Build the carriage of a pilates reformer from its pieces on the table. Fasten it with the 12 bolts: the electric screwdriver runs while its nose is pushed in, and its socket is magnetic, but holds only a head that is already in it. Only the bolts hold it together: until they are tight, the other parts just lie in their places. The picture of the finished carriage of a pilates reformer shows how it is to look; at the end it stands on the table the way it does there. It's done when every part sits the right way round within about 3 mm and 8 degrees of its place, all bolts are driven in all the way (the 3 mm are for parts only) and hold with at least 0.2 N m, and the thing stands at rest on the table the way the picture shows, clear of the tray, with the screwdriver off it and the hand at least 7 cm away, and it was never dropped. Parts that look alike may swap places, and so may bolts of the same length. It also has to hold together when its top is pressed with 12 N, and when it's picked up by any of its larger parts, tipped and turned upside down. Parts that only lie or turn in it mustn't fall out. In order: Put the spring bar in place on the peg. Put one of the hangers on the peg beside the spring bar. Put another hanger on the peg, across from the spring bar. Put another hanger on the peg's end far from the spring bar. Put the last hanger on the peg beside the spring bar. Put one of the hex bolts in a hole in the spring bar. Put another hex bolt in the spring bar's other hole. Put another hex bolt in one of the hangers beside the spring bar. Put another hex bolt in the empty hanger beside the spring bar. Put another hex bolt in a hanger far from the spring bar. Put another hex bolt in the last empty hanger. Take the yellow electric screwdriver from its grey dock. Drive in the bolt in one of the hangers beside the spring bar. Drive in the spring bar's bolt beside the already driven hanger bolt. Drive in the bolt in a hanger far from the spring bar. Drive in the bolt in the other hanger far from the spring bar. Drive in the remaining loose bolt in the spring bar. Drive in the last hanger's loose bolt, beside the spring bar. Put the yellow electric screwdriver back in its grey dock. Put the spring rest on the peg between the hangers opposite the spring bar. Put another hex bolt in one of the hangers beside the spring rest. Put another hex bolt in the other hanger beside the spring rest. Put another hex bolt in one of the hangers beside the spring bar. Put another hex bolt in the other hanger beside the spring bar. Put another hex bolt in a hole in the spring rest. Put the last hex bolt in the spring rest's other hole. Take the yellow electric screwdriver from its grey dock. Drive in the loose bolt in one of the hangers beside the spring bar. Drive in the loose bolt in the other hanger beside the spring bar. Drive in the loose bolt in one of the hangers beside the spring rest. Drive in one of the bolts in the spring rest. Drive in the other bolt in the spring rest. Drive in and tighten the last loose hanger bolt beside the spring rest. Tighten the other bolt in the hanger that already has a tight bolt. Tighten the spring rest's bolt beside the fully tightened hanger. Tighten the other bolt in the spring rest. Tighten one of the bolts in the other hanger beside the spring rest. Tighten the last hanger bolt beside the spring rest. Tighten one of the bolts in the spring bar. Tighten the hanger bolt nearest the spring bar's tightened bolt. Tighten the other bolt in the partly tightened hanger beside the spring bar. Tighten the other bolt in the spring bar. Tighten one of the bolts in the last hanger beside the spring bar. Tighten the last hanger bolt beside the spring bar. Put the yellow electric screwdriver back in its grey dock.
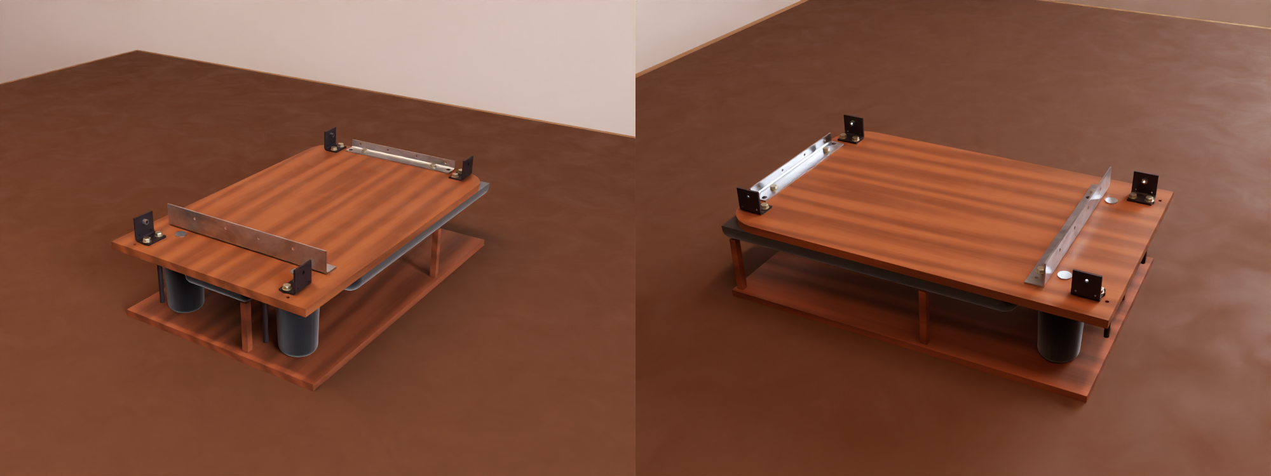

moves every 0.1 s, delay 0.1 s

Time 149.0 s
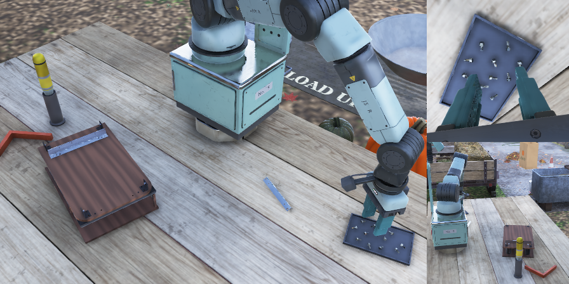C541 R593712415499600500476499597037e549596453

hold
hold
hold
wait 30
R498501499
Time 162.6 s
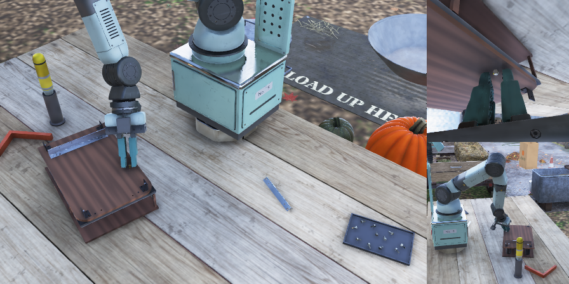C541 R447698452504581442600500507014e429574512

R500498501472500498500
R499498502473500498500
R499499502476500498500e497569571
R500499502479500499500
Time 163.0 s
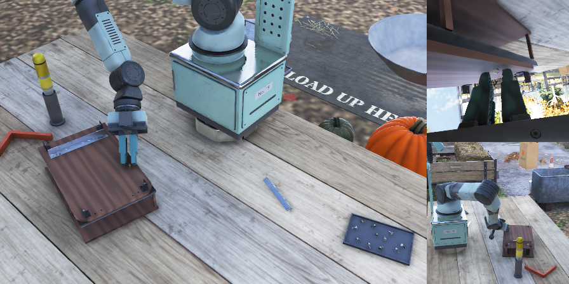C541 R447697453506554416600499507014e417601545

R500500502483500499500
R500500502485500499500e516552544
R501500502488500499500
R501501502491500499500e514534525
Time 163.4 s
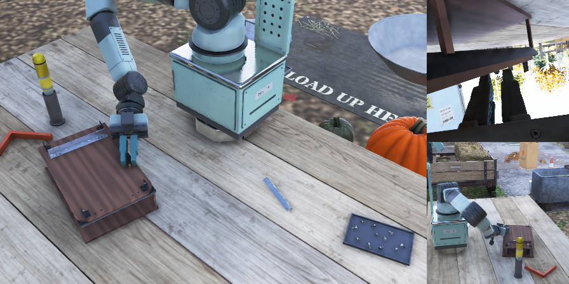C541 R447697454506532405600500507014e421624566

R501501501494499499500
R500501500496500500500
R500500500498500500500
hold
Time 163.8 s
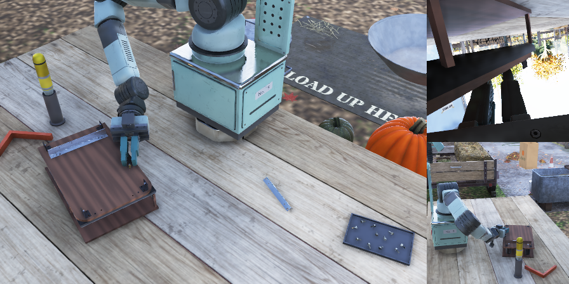C541 R447697454507524403600500507014e425634573

hold
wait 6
R500500500500500500486
hold
hold
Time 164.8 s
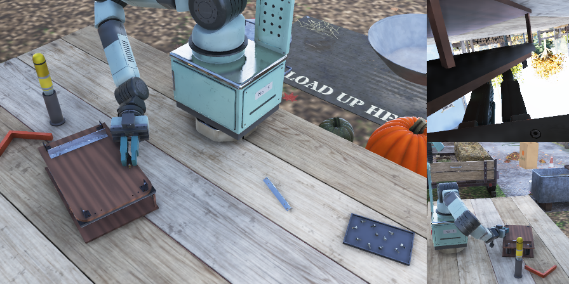C541 R447697454507524403600500507014e425634573

hold
hold
hold
R500499500501500500500
R499496500502500501500
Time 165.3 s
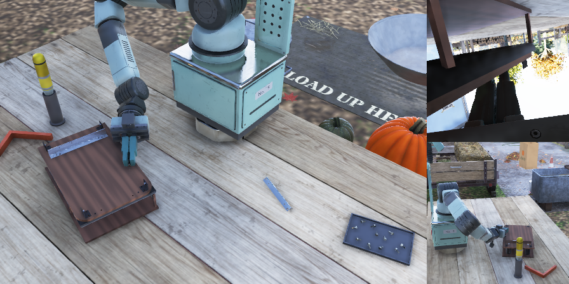C541 R447697454507524403600500507006e425634573

R497493503506499503500
R494492508513498506500
R490491512520497509500
R487492515526495511500
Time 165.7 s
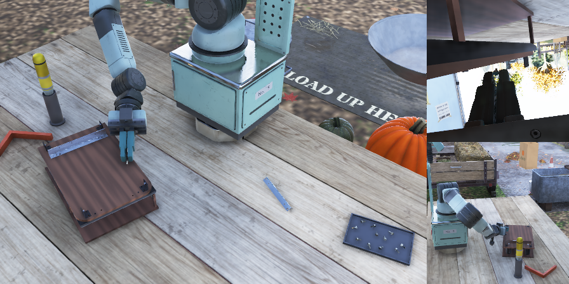C541 R445695456507537407600504509006e423624571

R485493517530493512500
R484494518531493511500
R484495519531492511500
R484496520531491510500
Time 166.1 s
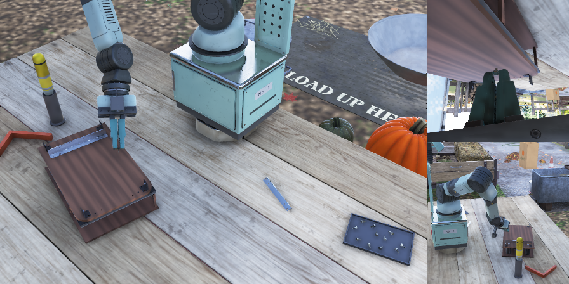C541 R439692463505572430597514522006e424585549

R485497519531490509500
R484498519532489508500
R484498519531489507500
R483499521530489505500
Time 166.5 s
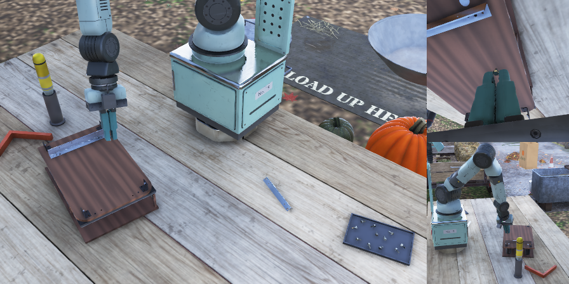C541 R433691471503594467590512542006e437562525

R484500519526491504500
R487501515519494502500
R492501510511496501500
hold
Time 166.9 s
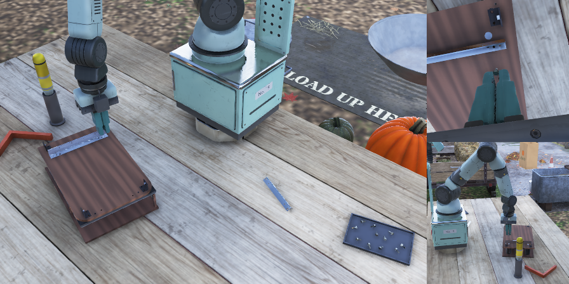C541 R428691478500600498584501554006e443558511

hold
hold
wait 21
R499502501
R499506502500500501500
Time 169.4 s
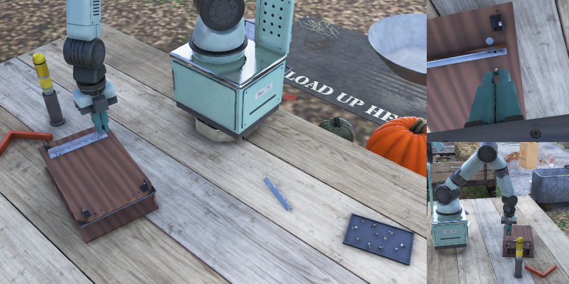C541 R427691479500600500584500555006e443558510

R498511503500500502500
R497515504499500503500
R497516505
R497512505
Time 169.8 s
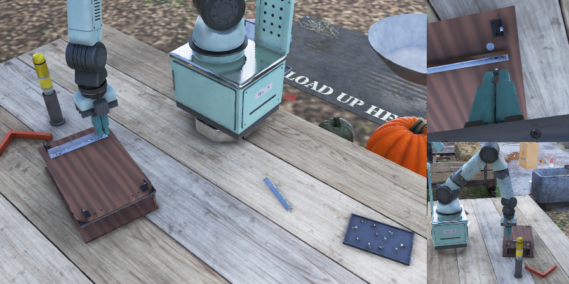C541 R426695480498600500584502555006e442560506

R498507503
R499503502500500501500
R500502500
hold
